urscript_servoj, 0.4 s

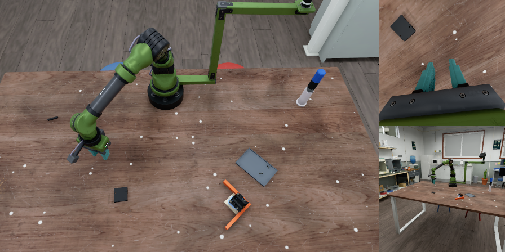R joints -3 30 -46 100 -138 -69 -11, 356 -233 124, -1 -3 -100, -36 -93 3, 34. Camera 773 56 1013, -51 4 -86, 4 100 2
servoj([-0.0440, 0.5316, -0.7967, 1.7423, -2.4062, -1.2079, -0.1912])
rq_move(164)

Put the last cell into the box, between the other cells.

servoj([0.0703, 0.5493, -0.9021, 1.7870, -2.4442, -1.1106, -0.2482])
